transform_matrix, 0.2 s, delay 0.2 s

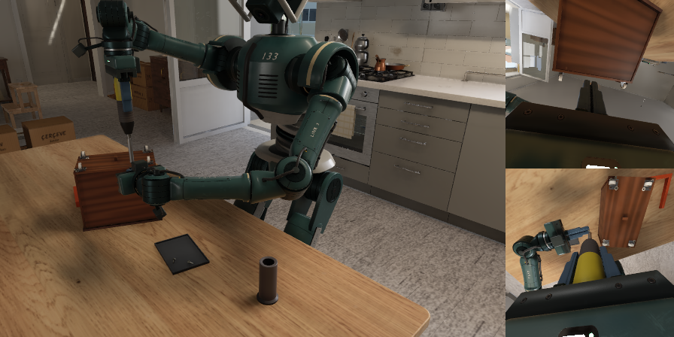R 491 -78 368, 0 0 -100, -17 -99 0, 37. L 498 -67 189, -17 -97 -17, 98 -17 -1, 2. Base. Camera 881 823 577, -62 -68 -38, -74 67 1
right matrix: 0.985 -0.172 0.001 0.491 -0.172 -0.985 -0.003 -0.078 0.002 0.003 -1.000 0.368; gripper: 0.037
left matrix: 0.022 0.985 -0.171 0.498 0.173 -0.172 -0.970 -0.067 -0.985 -0.008 -0.174 0.189; gripper: 0.002
base: 0.000 0.000 0.000

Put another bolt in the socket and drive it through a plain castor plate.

right matrix: 0.985 -0.172 -0.001 0.494 -0.172 -0.985 -0.004 -0.078 0.000 0.004 -1.000 0.365; gripper: 0.001
left matrix: 0.022 0.985 -0.171 0.498 0.174 -0.173 -0.969 -0.067 -0.984 -0.009 -0.175 0.190; gripper: 0.000
